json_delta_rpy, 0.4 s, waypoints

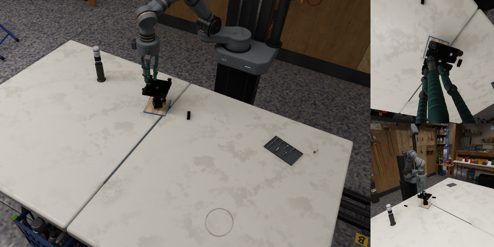R 504 -260 178, 0 1 -100, -96 27 0, 33. Base. Camera 1529 415 1098, -64 -30 -71, -46 89 4

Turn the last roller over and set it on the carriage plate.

{"arm": {"position": {"x": 0.8, "y": -0.6, "z": -38.7}, "rotation": {"roll": -0.6, "pitch": 0.1, "yaw": 0.1}}}
